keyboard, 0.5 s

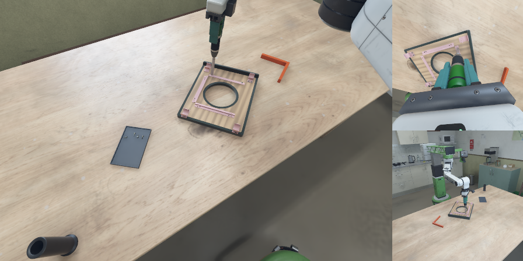R 68 350 590, -2 100 1, 43 0 90, 31. Base. Head -31 59. Camera 546, 0 86 51, 100 0 0

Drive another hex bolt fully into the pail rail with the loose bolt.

> f1 w1 x30
